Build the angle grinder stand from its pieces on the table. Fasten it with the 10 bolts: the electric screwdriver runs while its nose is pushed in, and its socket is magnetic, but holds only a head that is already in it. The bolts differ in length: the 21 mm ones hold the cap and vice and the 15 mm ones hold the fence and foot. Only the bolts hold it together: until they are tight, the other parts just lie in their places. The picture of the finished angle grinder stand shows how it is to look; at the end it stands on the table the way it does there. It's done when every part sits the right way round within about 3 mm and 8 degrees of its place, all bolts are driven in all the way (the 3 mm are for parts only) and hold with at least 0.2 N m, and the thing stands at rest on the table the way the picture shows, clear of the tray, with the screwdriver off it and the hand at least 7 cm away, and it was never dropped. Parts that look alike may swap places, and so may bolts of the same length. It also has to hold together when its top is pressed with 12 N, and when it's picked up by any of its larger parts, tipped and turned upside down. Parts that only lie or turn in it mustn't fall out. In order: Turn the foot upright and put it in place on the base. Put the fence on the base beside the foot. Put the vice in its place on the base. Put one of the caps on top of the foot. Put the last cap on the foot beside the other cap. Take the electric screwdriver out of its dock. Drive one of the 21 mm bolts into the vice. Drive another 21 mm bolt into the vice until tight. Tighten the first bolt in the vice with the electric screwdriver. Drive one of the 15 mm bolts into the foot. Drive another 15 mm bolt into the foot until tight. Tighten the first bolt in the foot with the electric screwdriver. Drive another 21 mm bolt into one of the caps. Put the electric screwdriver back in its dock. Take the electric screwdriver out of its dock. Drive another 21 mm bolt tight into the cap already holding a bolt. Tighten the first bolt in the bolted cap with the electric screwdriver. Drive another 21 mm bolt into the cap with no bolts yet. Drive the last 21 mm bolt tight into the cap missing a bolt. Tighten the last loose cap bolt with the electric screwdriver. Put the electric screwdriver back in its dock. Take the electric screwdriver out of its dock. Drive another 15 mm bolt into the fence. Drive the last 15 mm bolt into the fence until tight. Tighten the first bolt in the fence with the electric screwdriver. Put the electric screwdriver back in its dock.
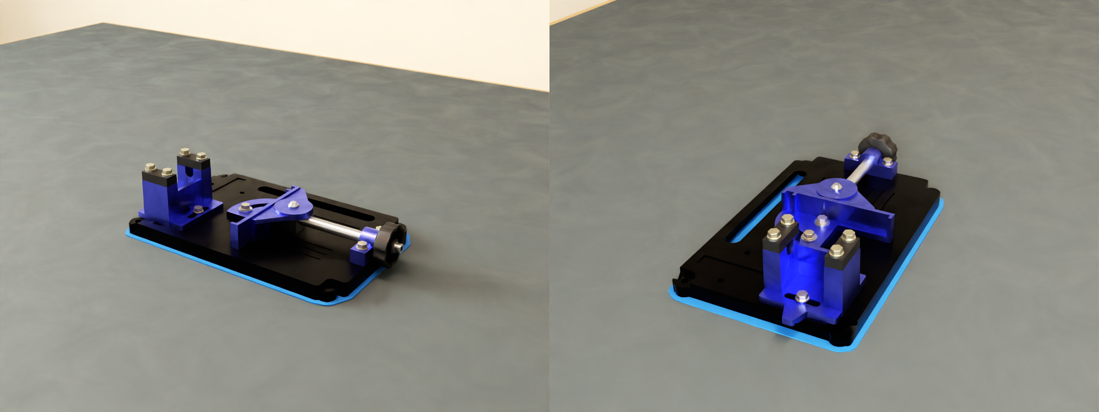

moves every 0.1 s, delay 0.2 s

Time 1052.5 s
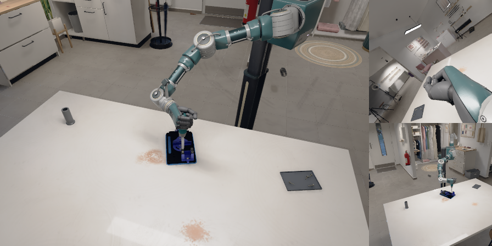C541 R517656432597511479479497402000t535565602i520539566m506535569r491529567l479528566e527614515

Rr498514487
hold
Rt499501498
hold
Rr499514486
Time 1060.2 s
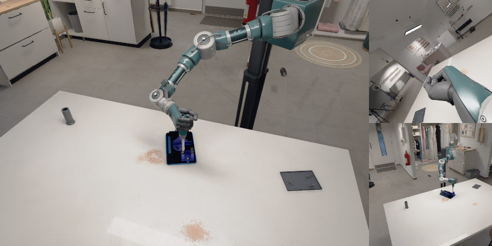C541 R517654427597509479479497402000t535565602i520540566m505535569r492529567l479528566e527613512

hold
hold
Rr498514487
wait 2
Rt499501499
R502499501
R502500500m500508486
R502501500
R502502500
R502502501
R502501500
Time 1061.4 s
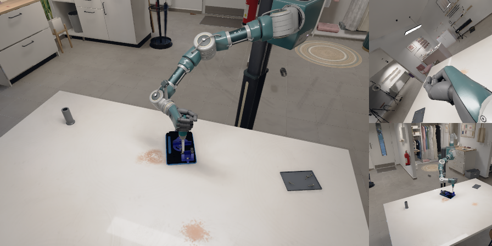C541 R517655427597509479479497402000t535565601i520540566m506535569r491530567l479528566e527614511

R502501500
R502501500
R502501501t499501500
R503501501
R503501501r497514486
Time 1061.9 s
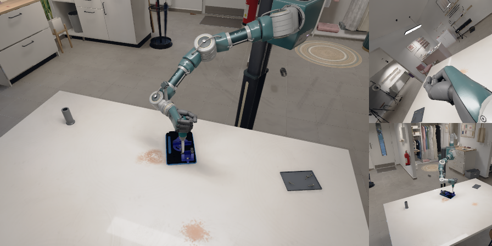C541 R517656427597509479479497402000t535565602i520540566m506535569r491530567l479528566e527615510

R502501501
R502498500
R502498500r498514486
hold
hold
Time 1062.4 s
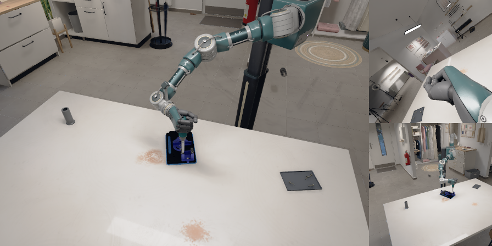C541 R517656427597510479479497402000t535565602i520540566m506535569r491529567l479528566e527615510

hold
Rt499502499
Rl499510479
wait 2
R502501501
R502503501t499502498
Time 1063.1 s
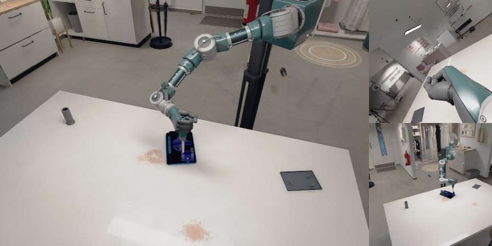C541 R517656427597509479479497402000t535565602i520539566m506535569r491529567l479528566e527615510

R502504500l500511479
R502504500500500500500r499514486
R502503500500500499500
R502502501
R503502501500500498500
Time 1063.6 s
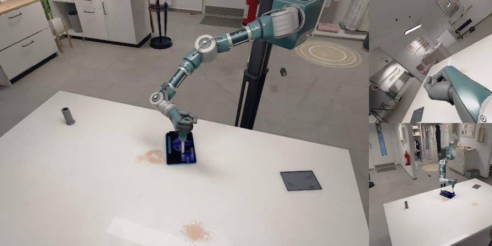C541 R517657427597510479479497402000t534566601i520540566m506535569r492529567l479528566e528616509

hold
R503501501
Rt500501500r498514486
R503502500
hold
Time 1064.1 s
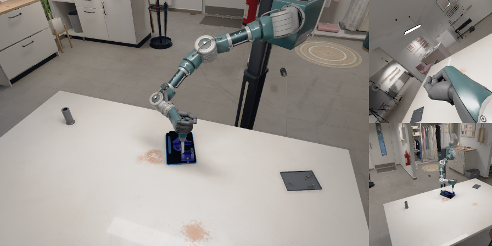C541 R517658427597510479479497402000t535566601i520540566m506535569r492529567l479528566e528617509

Rt499501499
R503501501
hold
R503502501
Rr497514486
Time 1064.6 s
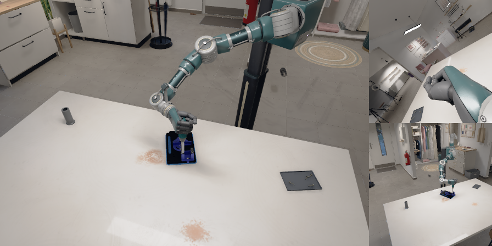C541 R517658427597510479479498402000t535565602i520540566m506535569r491529567l479528566e528617509

hold
Rm499508486
R503502501
hold
hold
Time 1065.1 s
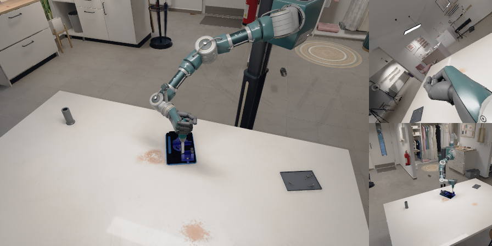C541 R517658427597510479479498402000t535565602i520540566m505535569r491529567l479528566e528617509

hold
Rm499508487r498514487
hold
hold
hold
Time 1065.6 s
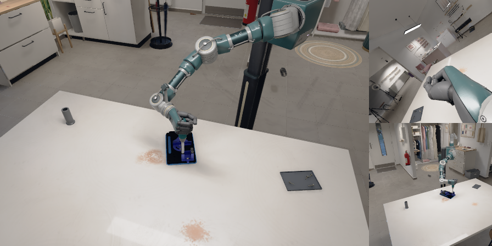C541 R517659427597510479479498402000t535565602i520540567m505535569r491529567l479528566e528618508

hold
hold
Rm500508487r499514487
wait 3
Rl499511480
hold
Rr498514487
hold
hold
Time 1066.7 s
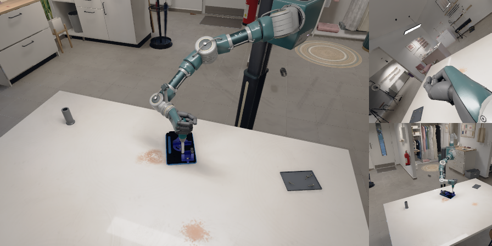C541 R517659427597510479479498402000t535565602i520540567m506535569r492529567l479528566e528618508

hold
Rl500511480
hold
hold
hold
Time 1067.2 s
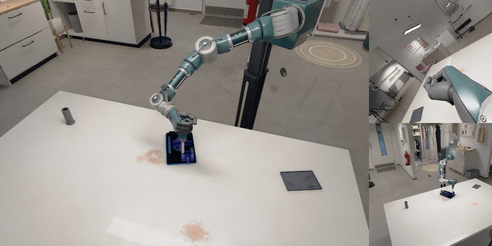C541 R517659427597510479479498402000t535565602i520540567m506535569r491530567l480528566e528618508

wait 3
Rr497514486
hold
hold
Rl499510480
Rt499502500
hold
hold
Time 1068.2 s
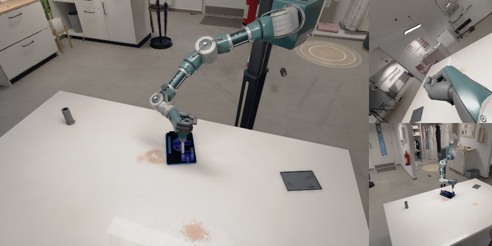C541 R517658427597510479479498402000t535565602i520540566m506535569r491529567l479528566e528618508

Rr498514486
hold
Rt499502498
Ri499505490l500511480
hold
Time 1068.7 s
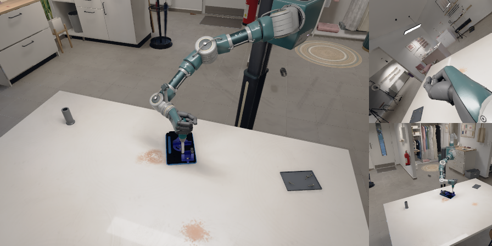C541 R517659427597510479479498402000t535565603i520540566m506535569r491529567l479528566e528618508

hold
Rr499514487
hold
hold
hold
hold
hold
hold
Rr498514486
Rt498501498
hold
hold
Rt499501499
hold
Rl499511481
Ri500505490
Rt500501500
hold
hold
Rt499501500
Rr497514486
hold
Rl499510480
hold
hold
hold
Rr498514486
Rt499502499
Rm499507486
hold
hold
Rl500511480
Rr499514486
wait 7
Rr498514486
hold
hold
hold
Ri499505490l499510480
hold
hold
hold
Rr497514486
hold
Rm500508487
hold
Rt500502498
hold
Ri500505490r498514486
hold
hold
hold
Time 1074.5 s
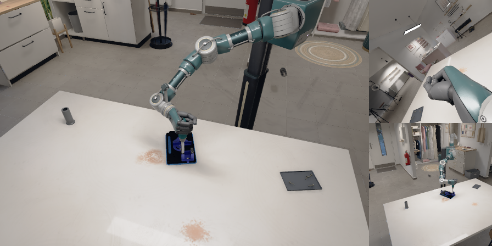C541 R517659427597510479479498402000t535565602i520540566m505535569r491529567l480528566e528618508

Rt499501500r499514487
Rl500511479
hold
hold
hold
Rr498514486
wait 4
Rm499507486
hold
Rt499502499
hold
hold
R503496501500500500500r497514486
R503491501500500501500e499499503
R504484501
R506477501499500502500l499510479
R518472501500498506500r498514486
R530470499500496509500
R543473496500495511500m500508486
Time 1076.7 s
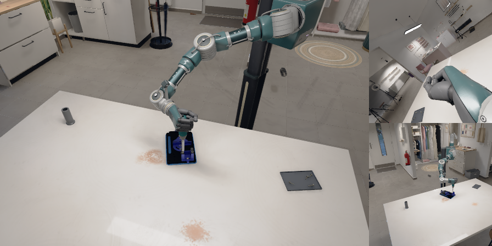C541 R518652427597512479480497402000t535565602i520540566m505535569r491529567l479528566e526610515

R550479494500495512500
R555486493501495511500
R556490494501495511500
R556494495500495511500t499501498r499514486
R555497496500495511500e500487500
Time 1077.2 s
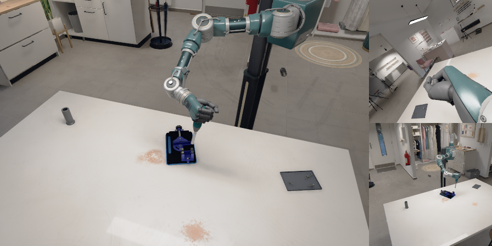C541 R541642425595529488489495401000t535565602i520540566m505535569r491529567l479528566e524594523

R556499495500496510500l500511480
R557500494500496510500
R557503494500496511500t499501500
R555504493500496511500
R555506494501496510500
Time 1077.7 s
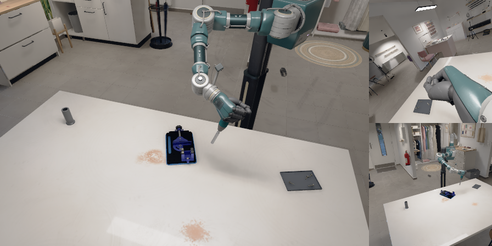C541 R568642423590544495498493400000t535566601i520540566m506536569r491529567l479528566e524587521

R555507496501496510500
R555509497500496510500
R555510496500496510500t499501500
R554511496500496510500
R553511497500496510500
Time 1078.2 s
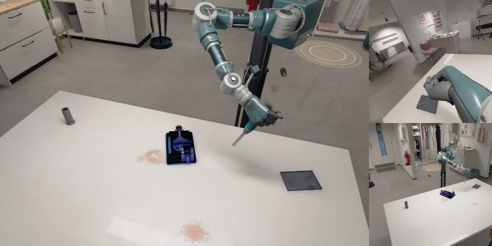C541 R595647420582558502507494400000t535565601i520540566m506536569r491530567l480528566e525583507

R552512497500496510500r498514487
R553514497500496510500
R553515496500496510500
R553515495499496510500
R552517495499496511500t499502499
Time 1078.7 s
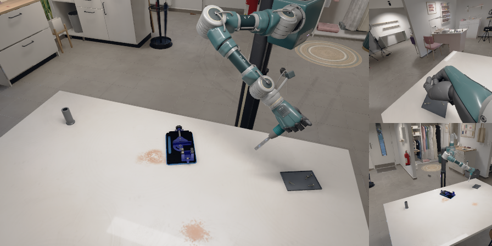C541 R622654418571570508515496401000t534565602i520540566m506536569r491530567l480528566e533580482

R551520497500496511500
R550523498500496510500l499510480
R549524498500496510500
R548524498499496510500
R547524498499496511500r497513487
